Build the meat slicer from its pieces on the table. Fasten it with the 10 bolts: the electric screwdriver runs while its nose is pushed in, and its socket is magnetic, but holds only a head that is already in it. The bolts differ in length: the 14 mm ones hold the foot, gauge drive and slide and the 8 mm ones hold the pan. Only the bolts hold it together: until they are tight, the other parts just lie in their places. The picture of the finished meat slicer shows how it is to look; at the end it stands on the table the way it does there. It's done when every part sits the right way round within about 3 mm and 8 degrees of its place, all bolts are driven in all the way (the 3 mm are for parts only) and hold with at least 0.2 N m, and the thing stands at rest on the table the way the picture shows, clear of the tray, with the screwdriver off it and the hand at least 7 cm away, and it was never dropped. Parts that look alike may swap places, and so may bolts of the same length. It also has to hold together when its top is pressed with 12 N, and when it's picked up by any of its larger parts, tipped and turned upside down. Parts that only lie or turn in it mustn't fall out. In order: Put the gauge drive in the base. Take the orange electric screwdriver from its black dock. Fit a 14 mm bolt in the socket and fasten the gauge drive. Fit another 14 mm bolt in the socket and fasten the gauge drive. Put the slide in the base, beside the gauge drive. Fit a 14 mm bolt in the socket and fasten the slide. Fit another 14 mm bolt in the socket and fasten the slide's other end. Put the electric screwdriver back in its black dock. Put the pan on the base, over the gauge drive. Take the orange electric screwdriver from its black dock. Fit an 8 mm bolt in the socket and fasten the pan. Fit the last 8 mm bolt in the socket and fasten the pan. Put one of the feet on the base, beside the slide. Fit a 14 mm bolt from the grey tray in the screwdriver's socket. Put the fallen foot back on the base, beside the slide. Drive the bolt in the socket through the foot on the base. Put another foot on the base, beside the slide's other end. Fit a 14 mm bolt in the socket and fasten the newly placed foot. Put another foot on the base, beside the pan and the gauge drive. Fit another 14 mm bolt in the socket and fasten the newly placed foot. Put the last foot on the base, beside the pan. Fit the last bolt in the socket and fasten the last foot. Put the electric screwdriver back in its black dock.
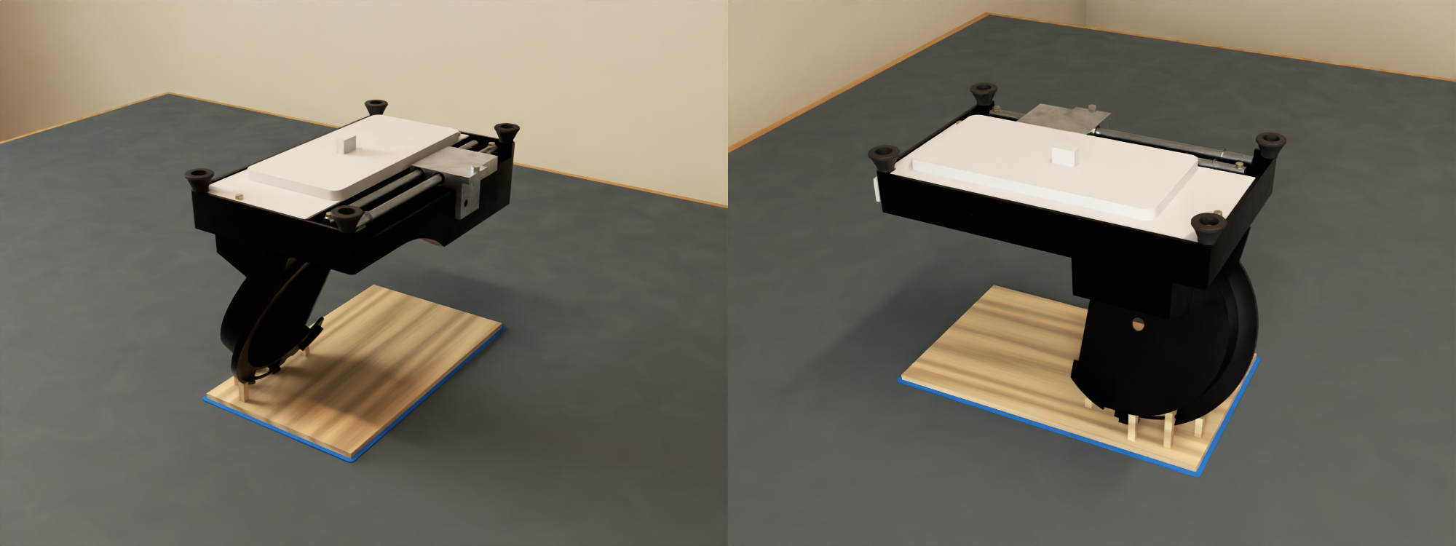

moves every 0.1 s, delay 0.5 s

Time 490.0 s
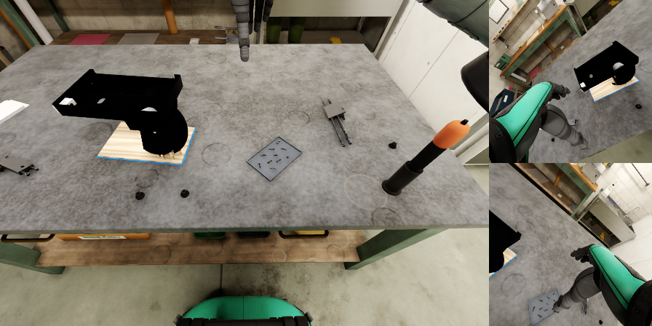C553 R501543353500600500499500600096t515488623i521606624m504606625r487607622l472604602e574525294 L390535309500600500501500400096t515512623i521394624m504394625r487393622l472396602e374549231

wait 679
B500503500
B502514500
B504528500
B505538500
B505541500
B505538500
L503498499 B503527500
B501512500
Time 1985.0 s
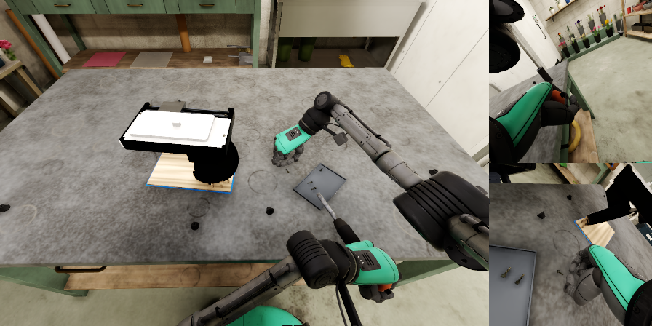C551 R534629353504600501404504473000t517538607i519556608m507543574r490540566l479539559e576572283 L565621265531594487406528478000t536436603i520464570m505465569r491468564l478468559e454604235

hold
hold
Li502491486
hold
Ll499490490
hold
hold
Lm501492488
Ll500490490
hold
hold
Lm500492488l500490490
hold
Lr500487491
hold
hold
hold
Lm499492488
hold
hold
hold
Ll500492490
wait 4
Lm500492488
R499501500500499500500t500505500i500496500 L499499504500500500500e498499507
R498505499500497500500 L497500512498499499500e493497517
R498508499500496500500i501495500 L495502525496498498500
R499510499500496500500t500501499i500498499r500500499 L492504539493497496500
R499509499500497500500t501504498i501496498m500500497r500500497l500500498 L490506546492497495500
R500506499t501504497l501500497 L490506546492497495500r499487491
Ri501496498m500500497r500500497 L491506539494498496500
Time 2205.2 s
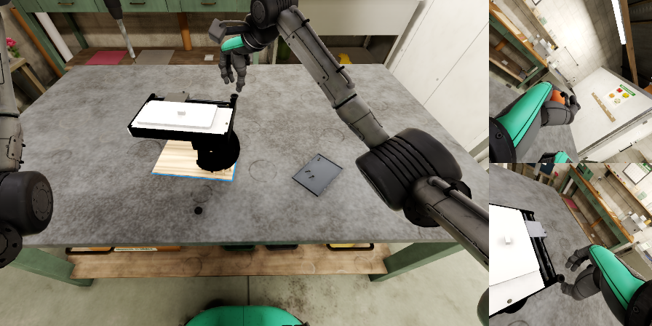C551 R494571376496600507445492583031t515524624i524569625m506570626r490540566l479539559e558559293 L450503379598492518519509402000t536436603i520464570m506465570r491468564l478468559e415565282

hold
hold
hold
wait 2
Lr500487491
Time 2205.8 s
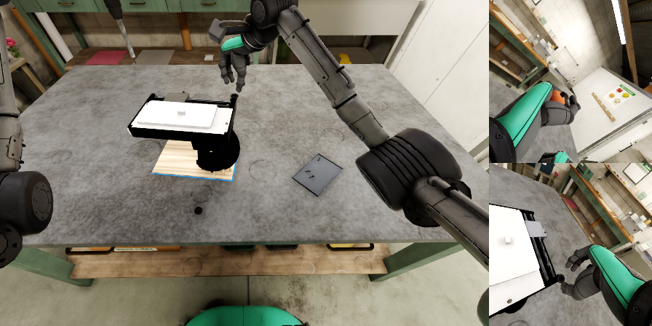C551 R494571376496600507445492583031t515524624i524569625m506570626r490540566l479539559e558559293 L450503379598492518519509402000t536436603i520464570m506465570r491468564l478468559e415565282

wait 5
Lm499492487
hold
hold
hold
Lm500492487
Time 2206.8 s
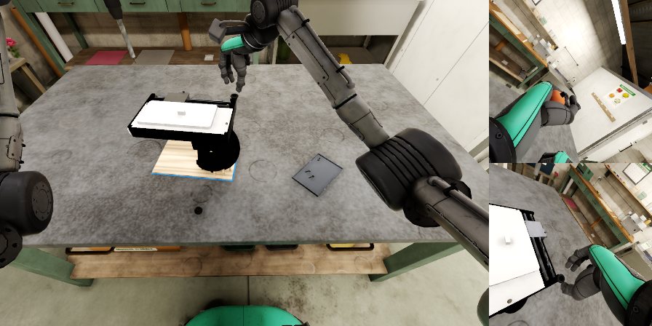C551 R494571376496600507445492583031t515524624i524569625m506570626r490540566l479539559e558559293 L450503379598492518519509402000t536436603i520464570m505465570r491468564l478468559e415565282

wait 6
Li501491485m501492487
hold
hold
Lr500487491l500490489
hold
hold
hold
hold
hold
Lm500492487
hold
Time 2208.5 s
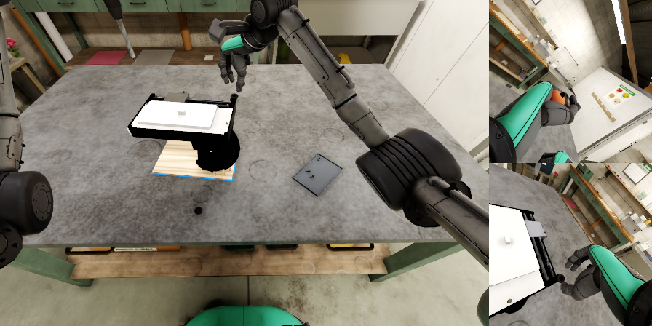C551 R494571376496600507445492583031t515524624i524569625m506570626r490540566l479539559e558559293 L450503379598492518519509402000t536436603i520464570m506465570r491468564l478468559e415565282

hold
hold
Li502491485
hold
hold
Ll500490490
Lr501487491
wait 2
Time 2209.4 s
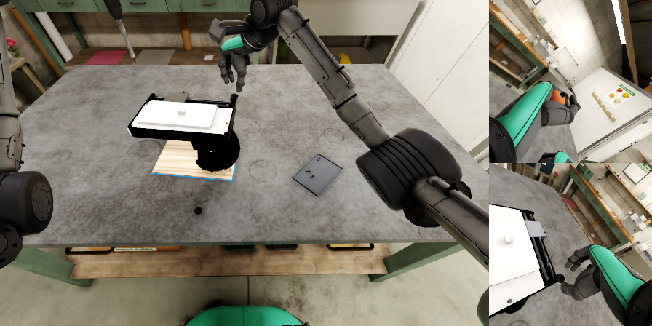C551 R494571376496600507445492583031t515524624i524569625m506570626r490540566l479539559e558559293 L450503379598492518519509402000t536436603i520464570m506465570r491468564l478468559e415565282

Lr500487491
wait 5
Lm499492487
hold
hold
Lr499487491
